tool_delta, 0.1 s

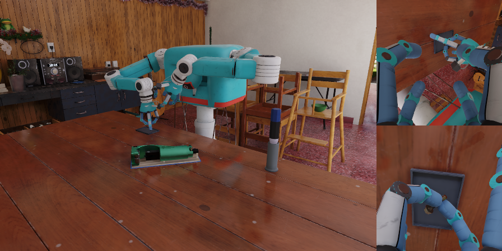R -211 409 1327, 9 100 1, -99 9 -14, 0, tips 0 -5 111, 85 0 118, 0 7 111, -76 0 122. L -114 230 1122, -52 71 48, -85 -49 -19, 58, tips 0 36 123, 36 0 123, 0 -36 124, -36 0 124. Base. Camera 1216, -1 30 95, 100 2 0

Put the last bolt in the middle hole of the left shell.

R505500484501502513500t500505497i501500500m500491492r500500500 L500500500t500500500i500500500m500500500r500500500 B500500500
